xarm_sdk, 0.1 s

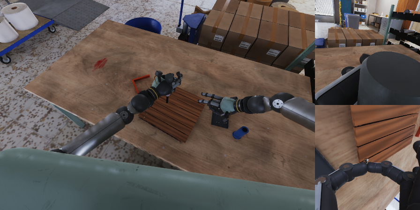R 541 -224 102, 29 58 -76, 30 70 65, 0, tips 0 -9 128, 23 78 145, 0 6 131, -23 85 142. L 592 -28 284, 77 -64 4, -64 -76 5, 0, tips 0 -3 137, 23 31 54, 0 16 78, -23 34 49. Base. Camera 122 8 768, 51 7 -86, 14 -99 0
right.set_servo_cartesian([540.9, -224.1, 102.4, 139.5, 1.7, 155.1])
right.set_gripper_position(0)
right.move_thumb(0.0, -9.0, 128.4)
right.move_index(23.0, 77.7, 144.8)
right.move_middle(0.0, 5.6, 130.8)
right.move_ring(-23.0, 85.2, 142.2)
left.set_servo_cartesian([592.3, -27.6, 283.8, 49.8, -86.6, 90.2])
left.set_gripper_position(0)
left.move_thumb(0.0, -3.0, 137.4)
left.move_index(23.0, 31.3, 53.6)
left.move_middle(0.0, 16.2, 78.5)
left.move_ring(-23.0, 34.2, 48.7)
base.move(0.0, 0.0, 0.0)

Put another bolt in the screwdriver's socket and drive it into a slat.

right.set_servo_cartesian([544.5, -208.8, 112.4, 131.0, -10.2, 141.8])
right.move_thumb(0.0, -6.8, 127.2)
right.move_index(23.0, 78.3, 144.9)
right.move_middle(0.0, -1.0, 126.8)
right.move_ring(-23.0, 85.6, 142.0)
left.set_servo_cartesian([602.3, -55.7, 298.9, 56.8, -86.8, 83.2])
left.move_thumb(0.0, -17.7, 130.6)
left.move_index(22.0, -9.7, 20.6)
left.move_middle(1.0, -11.8, 19.5)
left.move_ring(-22.0, -11.8, 18.7)
base.move(0.1, 0.0, 0.0)
